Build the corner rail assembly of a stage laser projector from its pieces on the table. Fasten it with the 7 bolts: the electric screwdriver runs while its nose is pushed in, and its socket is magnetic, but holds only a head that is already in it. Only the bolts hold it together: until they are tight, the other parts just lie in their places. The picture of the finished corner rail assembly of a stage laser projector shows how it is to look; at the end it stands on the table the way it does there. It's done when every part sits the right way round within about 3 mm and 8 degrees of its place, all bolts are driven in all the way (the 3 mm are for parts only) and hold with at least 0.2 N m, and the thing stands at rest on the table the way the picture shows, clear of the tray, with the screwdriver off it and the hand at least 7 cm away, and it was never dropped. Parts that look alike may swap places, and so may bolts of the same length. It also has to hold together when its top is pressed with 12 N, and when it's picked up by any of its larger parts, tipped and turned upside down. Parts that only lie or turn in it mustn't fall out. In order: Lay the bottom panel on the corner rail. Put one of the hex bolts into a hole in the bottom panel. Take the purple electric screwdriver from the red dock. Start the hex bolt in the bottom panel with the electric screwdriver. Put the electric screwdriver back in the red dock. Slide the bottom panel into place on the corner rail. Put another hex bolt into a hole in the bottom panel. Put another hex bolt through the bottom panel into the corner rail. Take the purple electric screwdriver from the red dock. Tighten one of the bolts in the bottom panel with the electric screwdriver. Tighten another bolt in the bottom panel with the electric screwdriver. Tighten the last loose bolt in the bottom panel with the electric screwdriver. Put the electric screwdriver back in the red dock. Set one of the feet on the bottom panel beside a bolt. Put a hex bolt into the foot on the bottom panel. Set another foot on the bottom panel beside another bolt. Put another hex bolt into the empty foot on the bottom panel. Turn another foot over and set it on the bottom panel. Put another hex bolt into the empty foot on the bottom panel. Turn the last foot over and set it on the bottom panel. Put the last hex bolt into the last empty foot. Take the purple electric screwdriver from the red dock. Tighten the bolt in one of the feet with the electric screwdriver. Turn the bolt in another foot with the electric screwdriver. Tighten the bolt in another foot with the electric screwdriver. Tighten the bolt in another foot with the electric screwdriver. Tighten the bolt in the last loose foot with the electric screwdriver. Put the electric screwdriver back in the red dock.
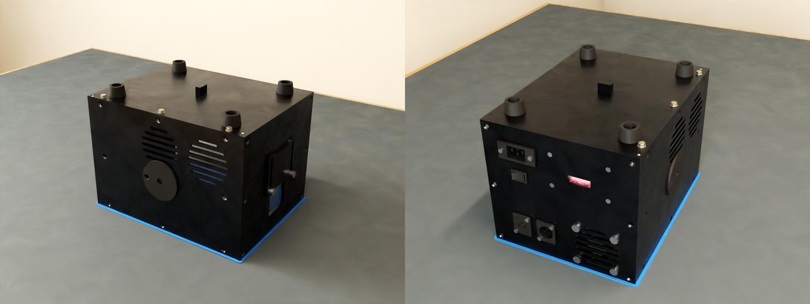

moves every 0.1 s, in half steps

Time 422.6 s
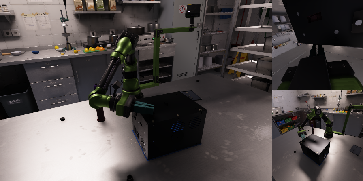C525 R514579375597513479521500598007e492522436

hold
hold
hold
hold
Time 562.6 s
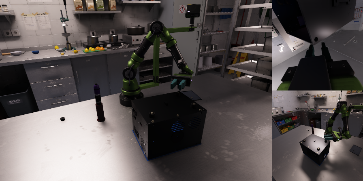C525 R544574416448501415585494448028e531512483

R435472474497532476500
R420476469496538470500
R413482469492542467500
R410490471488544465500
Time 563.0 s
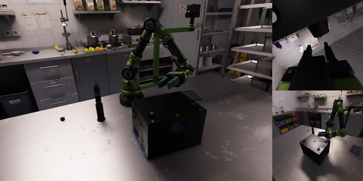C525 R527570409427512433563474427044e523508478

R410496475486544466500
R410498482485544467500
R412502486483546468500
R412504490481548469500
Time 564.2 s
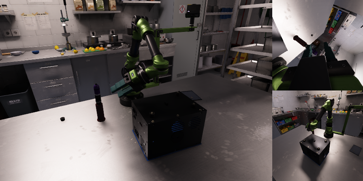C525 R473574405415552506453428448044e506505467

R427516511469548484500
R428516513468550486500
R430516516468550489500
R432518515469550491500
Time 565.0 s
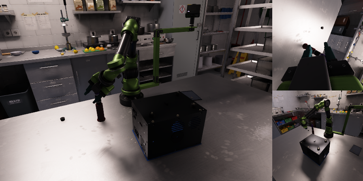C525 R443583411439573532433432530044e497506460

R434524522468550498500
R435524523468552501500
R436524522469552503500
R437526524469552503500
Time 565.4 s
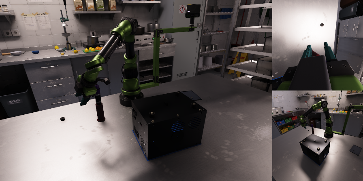C525 R429588416452581534453443567044e492507457

R437528527469550503500
R437528527468550505500
R437530527469552507500
R436532529472552508500
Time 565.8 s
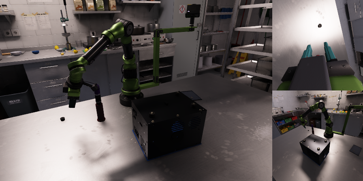C525 R415594421462587532486461591044e486509453

R437536531472552508500
R437540536473550509500
R438544537473550509500
R441550538474550511500
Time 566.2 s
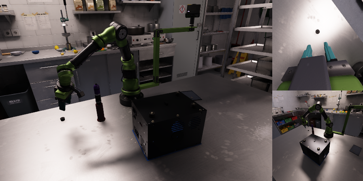C525 R402603429468591527524480595044e479512449

R445556536475546513500
R454560532478540511500
R462558530482534509500
R471552522487526506500
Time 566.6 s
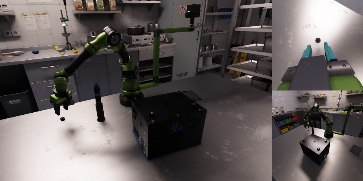C525 R392616435469592523551496586044e471518444

R479542515491518505500
R487528510495510503500
R494518506497506502500
R497510502
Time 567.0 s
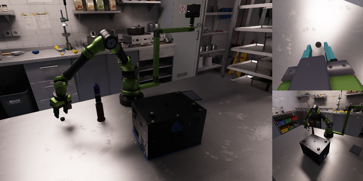C525 R389621437469593522557500582044e467521442

hold
hold
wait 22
R500502500
R500506500
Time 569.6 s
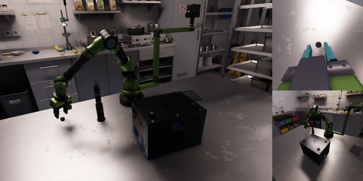C525 R389622437469593521557500582044e467521441

R499512503
R499518503
R499526503
R499528503
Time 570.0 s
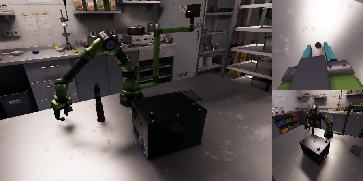C525 R389625437469593521557500582044e465523440

R498526504
R498520504
R499514503
R500508500
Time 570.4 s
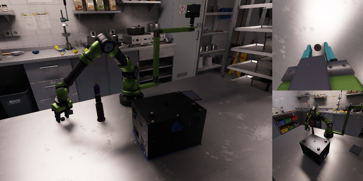C525 R389630438469593522557500582044e464525439

R500506500
hold
R500502500500500500460
R500502500500500500460
R500502500500500500460
hold
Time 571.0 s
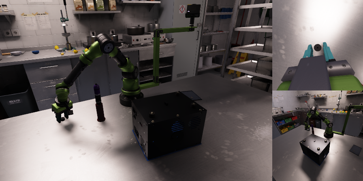C525 R389630438469593521557500582030e463525438

R500502500500500500470
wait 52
R500500500
R502496499
R505488497499500498500
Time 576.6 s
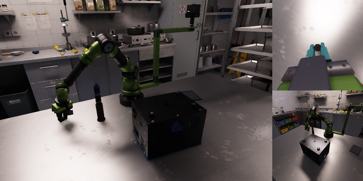C525 R389630438469593521557500582023e464525438

R512478488495500496500
R520472479492500491500
R535472465490500483500
R548474452484500477500
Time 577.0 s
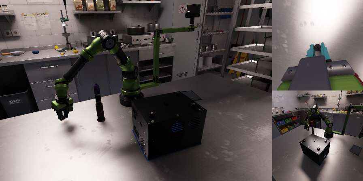C525 R393625434475595517557500582023e465521442

R563478438478500471500
R572482430475500466500
R579488426474500462500
R580492423474500462500
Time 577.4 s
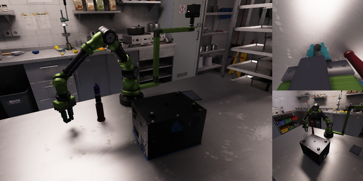C525 R409621420499600500557500582023e464517448

R579494422473500463500e496504498
R579496422473500463500
R581498421473500463500e492512486
R581500421473502463500e495518480
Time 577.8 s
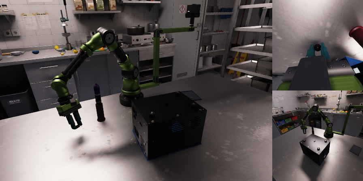C525 R424620405523596484557500582023e463518447

R581504421473500463500
R577504423473500463500e487526475
R576506426473500463500e489532470
R575508427473500463500
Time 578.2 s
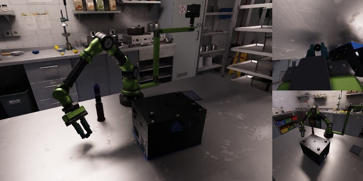C525 R441620389548581467557500582023e461524441

R570512430474502464500e485540467
R562516437476502468500
R552518450479500473500e486544469
R538516463484500477500
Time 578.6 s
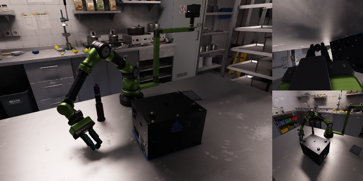C525 R456623375566560454557500582023e458533435

R526514477489500486500
R515512486493502492500
R508508493
hold
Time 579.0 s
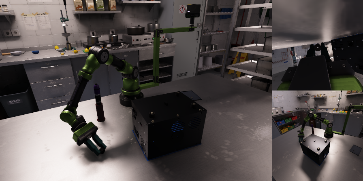C525 R461626370571549449558501581023e456537432

hold
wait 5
R500502500
R500504500
R500508500
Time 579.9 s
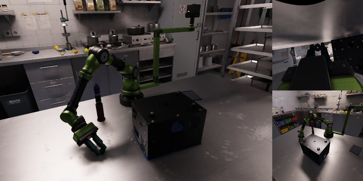C525 R461626370571550449558501581023e456537432

R500510500
R500510500
R501508502
R501506502
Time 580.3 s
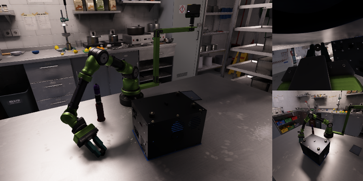C525 R461628370571550449558501581023e456538432

R500504500
hold
hold
R500502500500500500500
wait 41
R500502500500500500514
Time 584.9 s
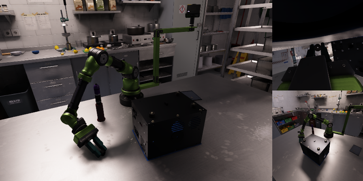C525 R461629370571549450558500582023e455539432

R500502500500500500504
hold
R500500500
R500498500501498502500
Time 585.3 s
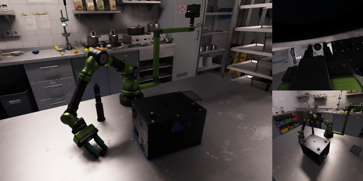C525 R461629370571549450558500582037e455539432

R503492501503498501500
R508482502507494500515
R516474507514488501500
R521470511524482502500
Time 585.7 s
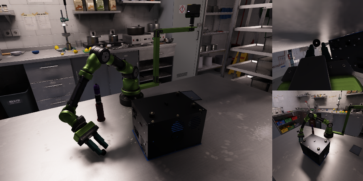C525 R462625371573552456554496584027e458537432

R525470515534476505500
R528474518542472512500
R527482521545472517500
R521490523547474523500
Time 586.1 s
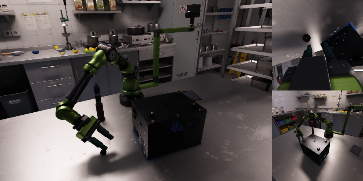C525 R468620375573567487539474589042e466534430

R514496519546474530500
R508500516543478537500
R500502512538482543500
R494504506534484548500
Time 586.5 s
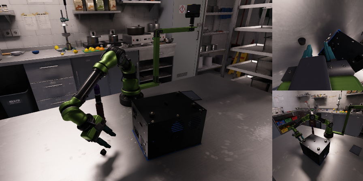C525 R469620379548584524535456583042e476536425

R489504502527488552500
R485502495520490556500
R484502489512494558500
R482504483504496561500
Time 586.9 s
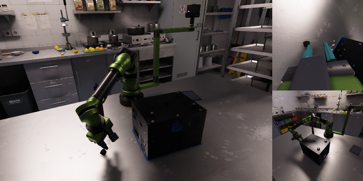C525 R466620377509593537548464580042e490539422

R481504476497496560500
R483506473492498556500
R486510473488500549500
R490510476487500541500
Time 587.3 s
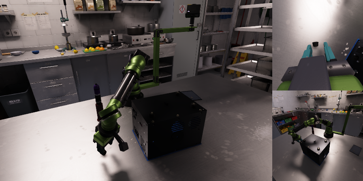C525 R463622372476592532557487581042e504542422

R494510483490500530500
R495508489494500518500
R497504495498498508500
R499502498
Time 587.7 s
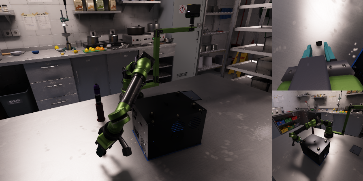C525 R462623370462588527557500582042e509545422

R500500500498500501500
hold
R500500500
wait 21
R500500500502502499500
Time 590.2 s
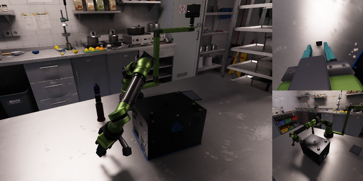C525 R462623370462589526557500582042e510544422

R499500503503504498500
R499500505504506500500
R498500508503510501500
R498502508500510500500
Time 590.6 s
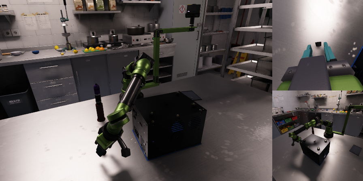C525 R462623371463588530561498579042e509545422

R497502507497508499500
R498502504
R499502503498502501500
R501500502498502501500
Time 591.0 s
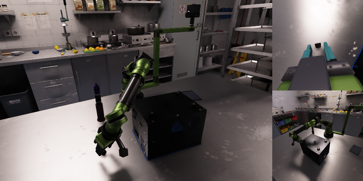C525 R462624372465589530564499577042e509545422

R500500500
hold
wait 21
R500502500
R500508500
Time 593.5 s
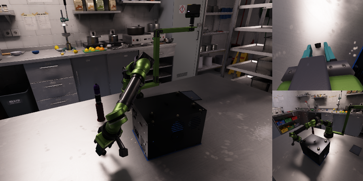C525 R462624372465589530564500576042e509545422

R500516500
R500522500
R501524502
R501520502
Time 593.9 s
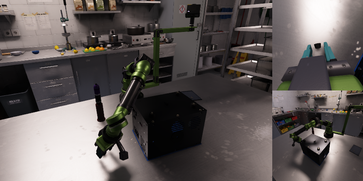C525 R462628372465589530564500576042e509547421

R502514499
R499508498
R500504500
R500502500
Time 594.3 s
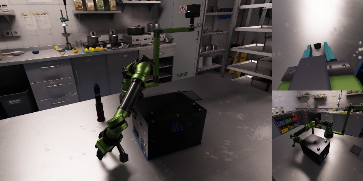C525 R462630372465589530564500576042e509548421

R500502500500500500460
R500502500500500500460
R500502500500500500460
hold
R500502500500500500461
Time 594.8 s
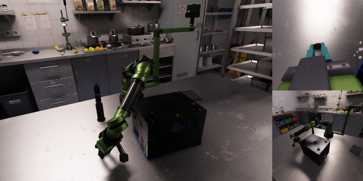C525 R462630371464589530564500576024e509548420

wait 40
R501500502
R501496502
R501488502
R501472502
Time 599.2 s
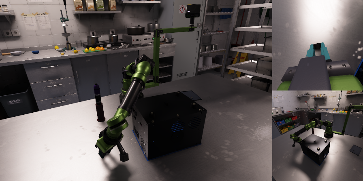C525 R462629372464589530564500576023e509547421

R502456503500498496500
R509440506500498488500
R514424512500498481500
R522414517499494475500
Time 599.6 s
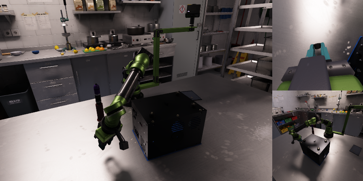C525 R463619373469591529563497577023e508539425

R531410524497492464500
R538412528496490455500
R544416530493490450500
R550424533491488447500
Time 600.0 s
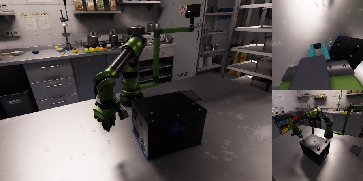C525 R471598379497597524554481582023e501524435

R552432536489486443500
R554440535485486441500
R554448535483488440500
R555456537479488442500
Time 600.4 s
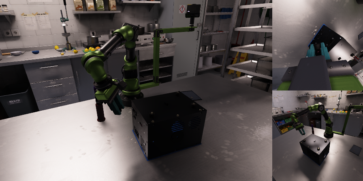C525 R482585387535592516534471589023e492513446

R553462538477488444500
R552468536475490443500
R551476534473492444500
R549484534471494448500
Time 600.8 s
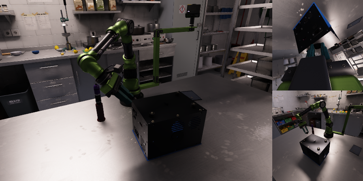C525 R493578395569572505516477596023e487508456

R543492532469496449500
R539498530469498453500
R532506525473498460500
R523510519480498470500
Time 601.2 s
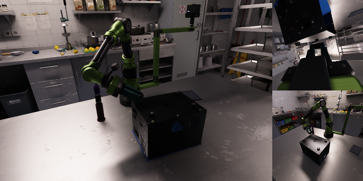C525 R502577401590544494509494599023e484507458

R514512512486500481500
R509510506492500491500
R504506502497500495500
hold
